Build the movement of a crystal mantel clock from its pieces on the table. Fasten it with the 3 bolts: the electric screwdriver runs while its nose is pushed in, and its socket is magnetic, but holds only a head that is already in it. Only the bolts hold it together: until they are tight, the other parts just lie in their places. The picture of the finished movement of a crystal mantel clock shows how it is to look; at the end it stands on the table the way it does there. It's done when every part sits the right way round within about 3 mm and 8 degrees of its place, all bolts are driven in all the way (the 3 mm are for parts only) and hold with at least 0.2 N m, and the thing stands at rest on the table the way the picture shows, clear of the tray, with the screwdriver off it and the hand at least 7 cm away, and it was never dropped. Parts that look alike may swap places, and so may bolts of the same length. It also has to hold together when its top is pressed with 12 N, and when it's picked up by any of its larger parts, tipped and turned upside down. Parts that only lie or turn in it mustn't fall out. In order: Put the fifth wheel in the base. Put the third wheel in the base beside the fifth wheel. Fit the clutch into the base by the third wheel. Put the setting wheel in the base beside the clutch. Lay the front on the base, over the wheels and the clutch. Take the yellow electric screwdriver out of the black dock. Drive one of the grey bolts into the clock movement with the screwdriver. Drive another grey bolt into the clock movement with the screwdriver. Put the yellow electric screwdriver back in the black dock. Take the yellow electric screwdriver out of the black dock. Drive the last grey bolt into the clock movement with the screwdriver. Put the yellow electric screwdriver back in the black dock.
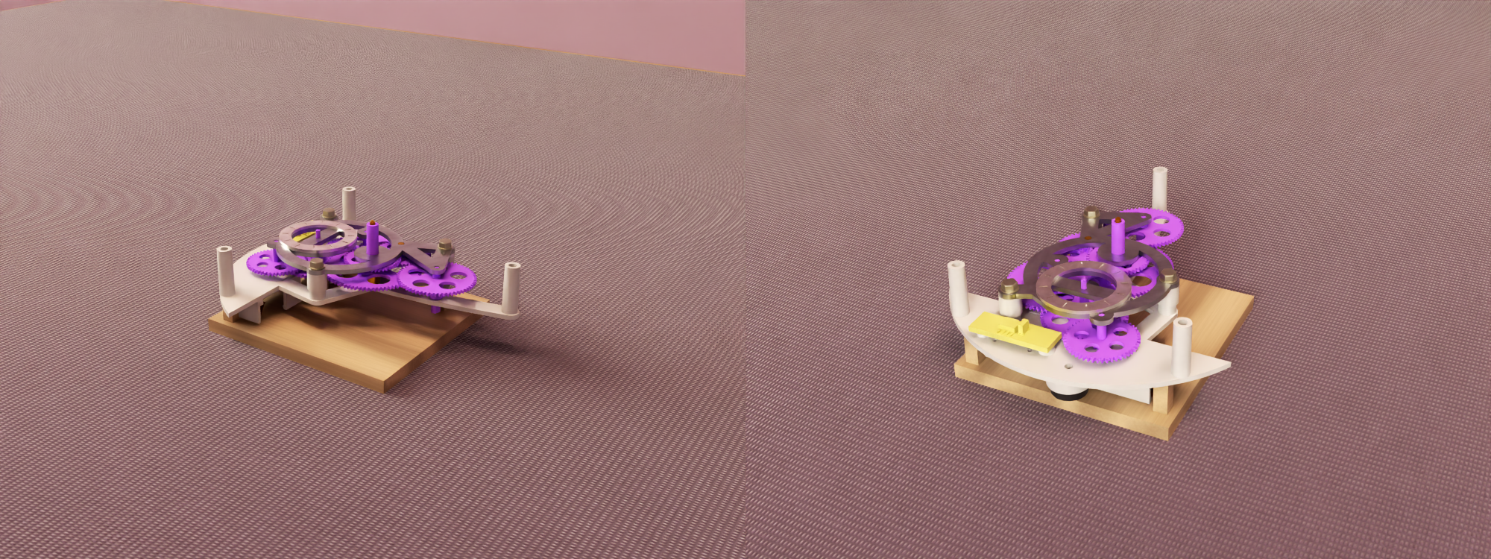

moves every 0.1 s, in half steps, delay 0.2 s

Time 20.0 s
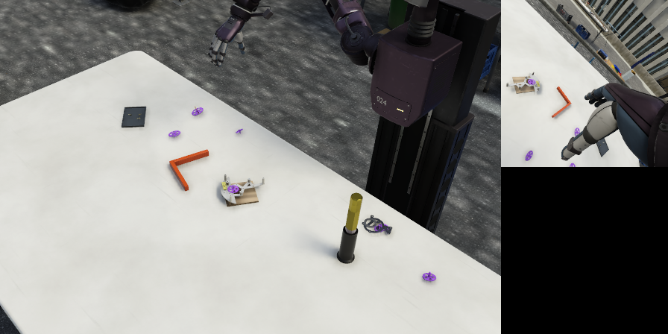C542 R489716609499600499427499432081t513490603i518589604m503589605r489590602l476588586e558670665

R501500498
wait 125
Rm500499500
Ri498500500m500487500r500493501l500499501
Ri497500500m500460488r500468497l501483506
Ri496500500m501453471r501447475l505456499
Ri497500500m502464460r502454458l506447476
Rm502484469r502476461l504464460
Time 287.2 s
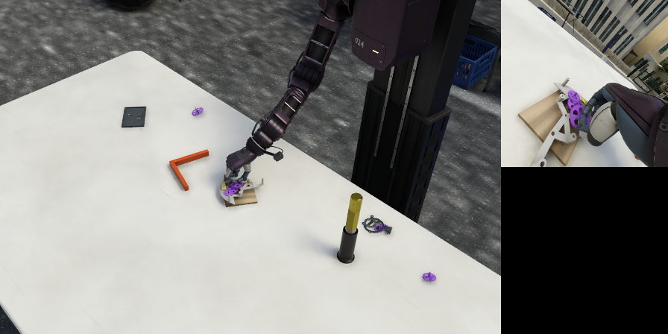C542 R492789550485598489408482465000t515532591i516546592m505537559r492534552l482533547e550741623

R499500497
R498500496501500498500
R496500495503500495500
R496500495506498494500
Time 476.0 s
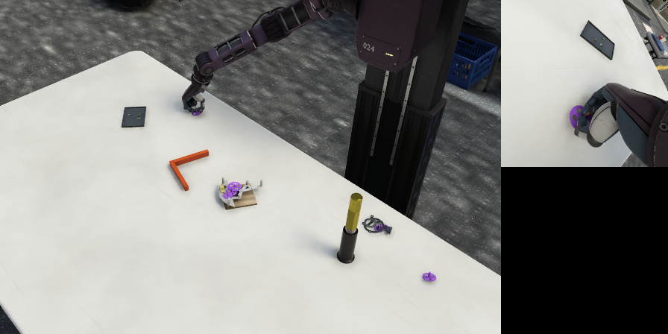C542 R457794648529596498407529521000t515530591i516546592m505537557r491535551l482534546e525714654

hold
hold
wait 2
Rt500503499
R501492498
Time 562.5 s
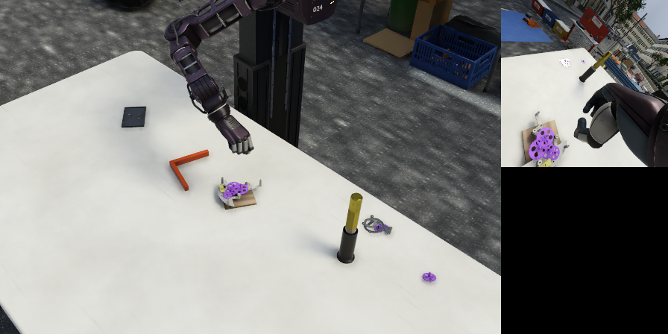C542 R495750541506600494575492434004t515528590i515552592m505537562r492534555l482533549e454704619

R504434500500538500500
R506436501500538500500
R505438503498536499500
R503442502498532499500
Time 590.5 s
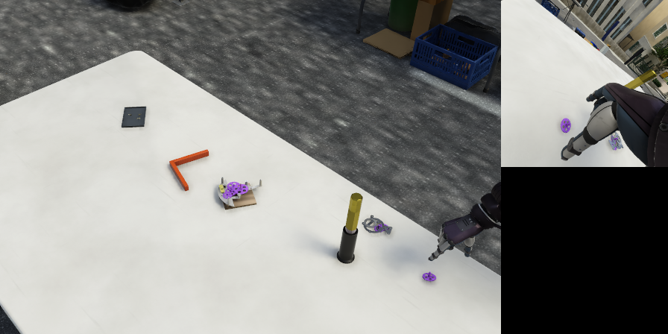C542 R625771464491600498402491481061t513490603i512589604m505537562r492534555l482533549e716739464

Rt500511501i500488501
Rt500514501i500485501
Rt500512500i500487500
Rt500512500i500487500
Rt500512500i500488500
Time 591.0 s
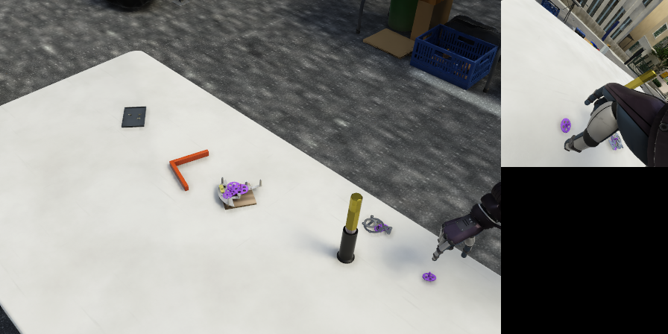C542 R625771464491600498402491481044t513501605i512577605m505537562r492534555l482533549e716739464

Rt500511500i500488500
Rt499509500i500488500
Rt500509500i500492500
Rt500510500i500495500
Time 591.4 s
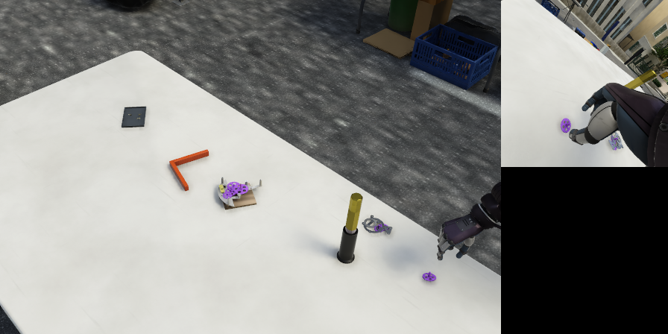C542 R625771464491600498402491481022t513515605i512561605m505537562r492534555l482533549e716739464

Rt501503499i501496499
Rt501514496i503484495m500500498r500500498l501500499
Rt502525490i505473488m500500497l501500498
Rt504529486i506471484r500500497
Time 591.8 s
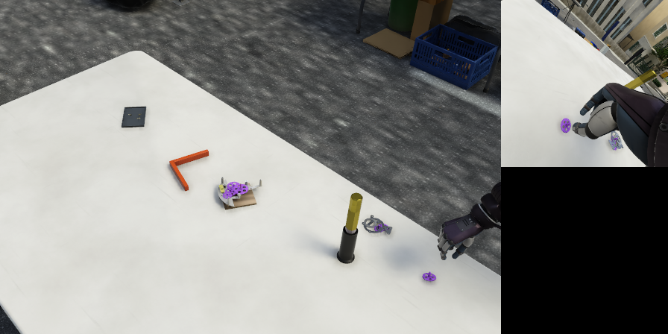C542 R625771464491600498402491481007t513525605i513553605m505537562r492534555l482533549e716739464

Rt502520490i503483490m500500497l501500498
Rt501494502i498512504m500500503r500500502l500500502
Rt502493503m500500502r500500502l500500502
Rm500500503
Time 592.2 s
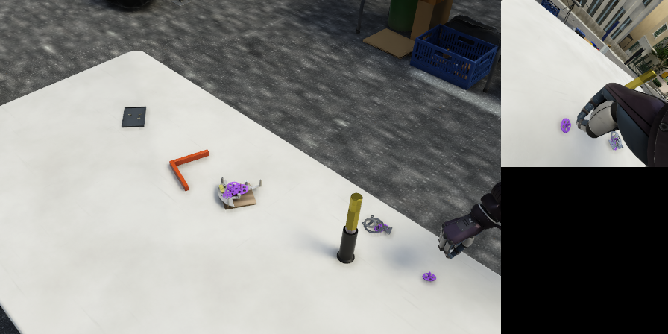C542 R625771464491600498402491481000t511534602i515539601m505537559r492534553l483533547e716739464

Rr500500501l500500501
Rm500500501
hold
hold
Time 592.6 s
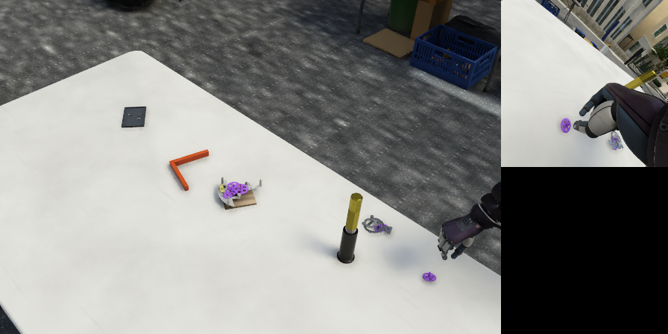C542 R625771464491600498402491481005t513527605i513551605m505537562r492534555l482533550e716739464

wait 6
R501500498502500501500
R497508498512500500500
R490518496526502500500
R486524496533502500500
R488526497535502501500
R488524497535500501500
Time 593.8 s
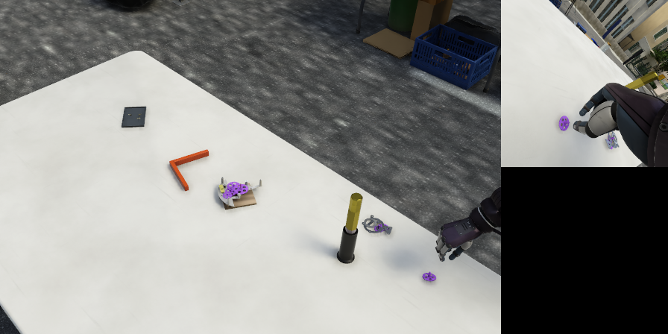C542 R623773464491599509402493481005t513527605i513551605m505537562r492534555l482533550e715740463

R490526496535500501500
R488526497537500502500
R488528497537502502500
R488528497534502502500
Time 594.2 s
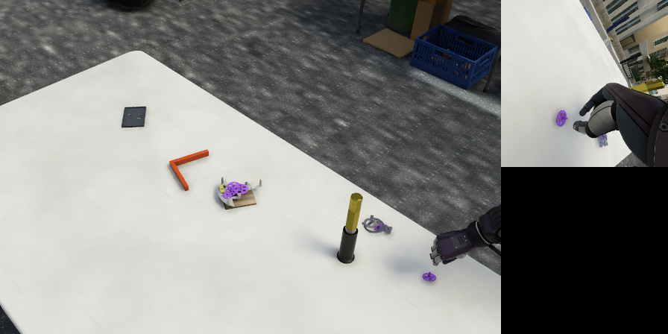C542 R621778465491594532402498480005t513527605i513551605m505537562r492534555l482533550e713741458

R489528498532502501500
R493524500525500501500
R496518500516500501500
R498510499
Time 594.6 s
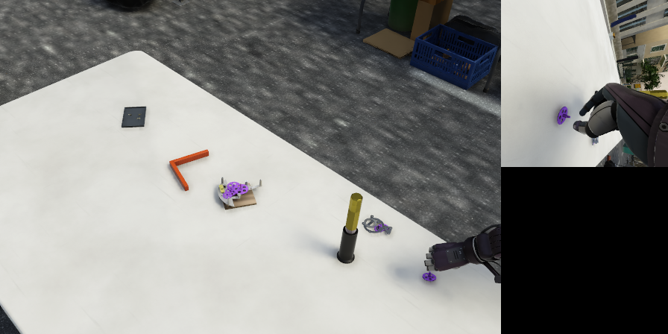C542 R618784465491584553402501481005t513527605i513551605m505537562r492534555l482533550e711741452

hold
hold
hold
hold
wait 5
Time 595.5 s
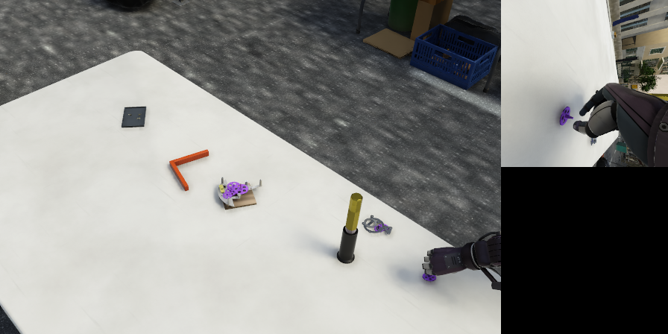C542 R618786465491582557402502481005t513527605i513551605m505537562r492534555l482533550e710741450

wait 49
R503502499
R501510503500506500500
R501520503500510500500
R500524500500510500500
R500522496
R500516496
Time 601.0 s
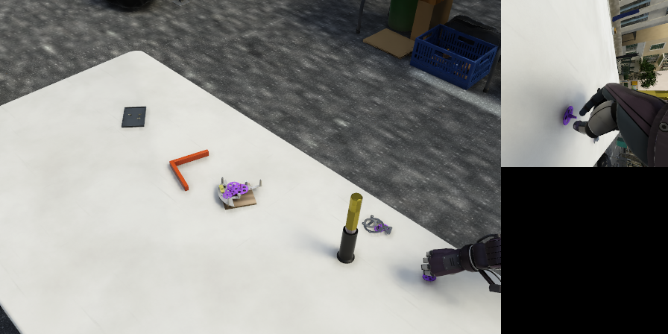C542 R618788466493582557401502485005t513527605i513551605m505537562r492534555l482533550e709741449

R502512497
hold
hold
hold
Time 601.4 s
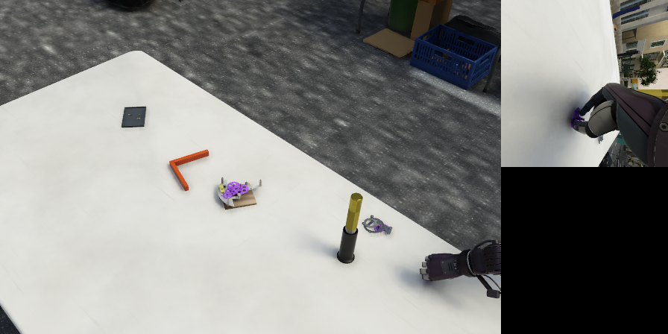C542 R618792465494582557401502487005t513527605i513551605m505537562r492534555l482533550e708741447

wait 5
Rt500506500i500496501
Ri500496500
Rt500506500i501494500
Rt500506500i501493499
Rt501502499i501496499
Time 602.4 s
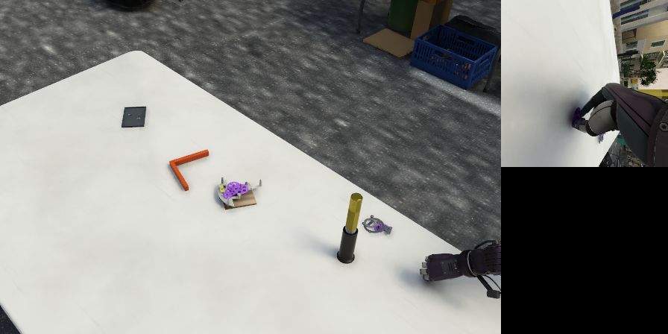C542 R618792465494582557401502487000t512530605i513549606m505537562r492534555l482533550e708741447

Rt501505498i501495498m500500499r500500499l500500499
Rm500500498r500500498l500500498
Rm500500497
Rt501504499r500500498
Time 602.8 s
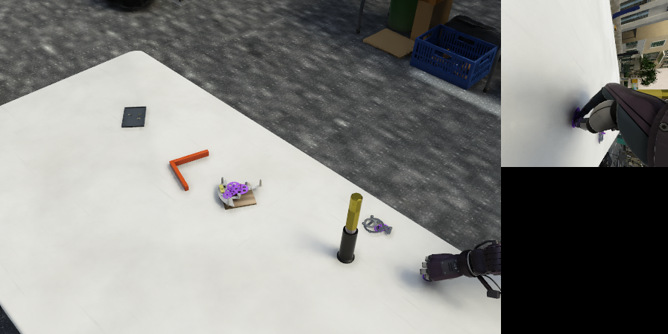C542 R618792465494582557401502487000t512532605i514547606m505537562r492534555l482533550e708741447

Rm500500498r500501498l500501499
hold
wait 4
R500496500491504499500
R501492503476508497500
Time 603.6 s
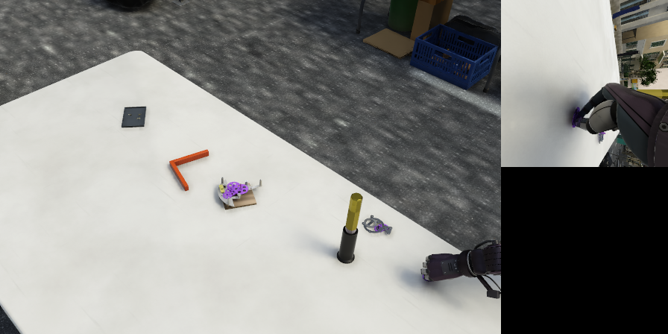C542 R618792465494582557401502487000t512532605i514547606m505537559r492534552l482534547e708741447

R500488504467510496500
R500488507464510497500
R500490504464510497500
R500492504466510498500
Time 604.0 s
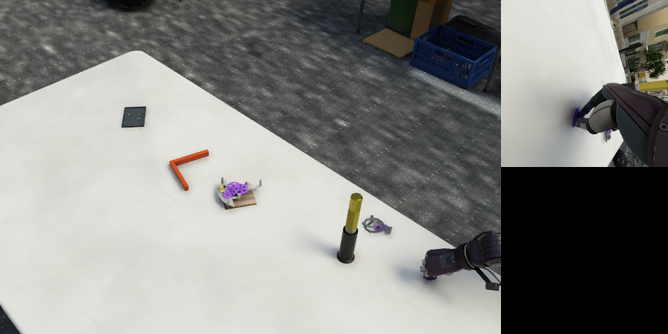C542 R618791466498590543400502491000t512532605i514547606m505537559r492534552l482534547e708741449

R500492504465510499500i500496499
R501492506465510499500
R501494506465510499500
R501496506465510499500
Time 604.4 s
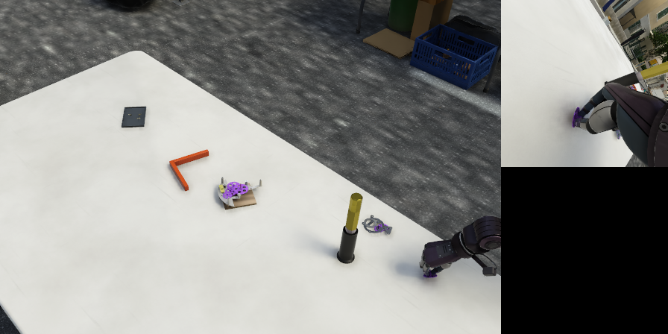C542 R618790466502598521400502498000t512532605i513547606m505537559r492534552l482534547e706740453

R502496504464510501500
R502496504464510501500
R501498506466510502500
R501500506466510502500
